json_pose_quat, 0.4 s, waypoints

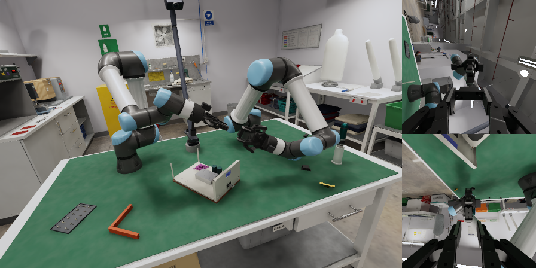R 446 41 1073, 15 84 -52, -98 18 1, 28. L 464 137 1018, -16 -87 46, 8 46 89, 47. Camera 1167 -251 1360, -89 24 -38, 29 95 -8
{"right": {"position": [0.446, 0.041, 1.073], "rotation": [0.373, -0.556, 0.672, 0.316], "gripper": 0.028}, "left": {"position": [0.464, 0.137, 1.018], "rotation": [0.852, 0.516, -0.047, -0.077], "gripper": 0.047}}

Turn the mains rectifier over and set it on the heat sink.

{"right": {"position": [0.449, 0.051, 1.070], "rotation": [0.382, -0.556, 0.664, 0.322]}, "left": {"position": [0.460, 0.118, 1.030], "rotation": [0.861, 0.501, -0.044, -0.077], "gripper": 0.037}}
